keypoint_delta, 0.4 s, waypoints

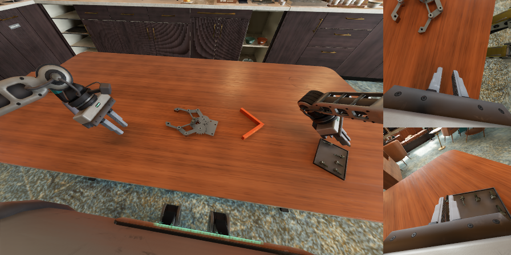R 576 409 258, 72 52 -45, -57 10 -81, 10. L -255 365 284, 42 90 -6, -14 0 -99, 24. Base. Head 8 52. Camera 1228, 0 79 61, 100 0 0

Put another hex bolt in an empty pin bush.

R399446549457560532476551543 L500500500 B500500500 E500500
